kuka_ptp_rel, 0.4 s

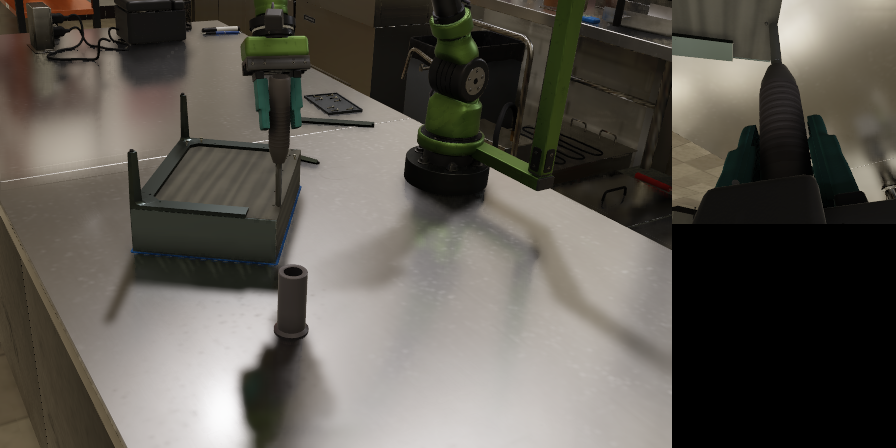R joints -8 19 -4 91 8 76 76, 452 125 224, 11 42 -90, -97 26 0, 37. Camera 977 1098 604, -49 -75 -44, -85 52 5

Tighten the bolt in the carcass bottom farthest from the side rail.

PTP_REL {A1 0.00, A2 0.03, A3 0.01, A4 0.07, A5 0.07, A6 -0.12, A7 -0.01}
GRIP(27.1)
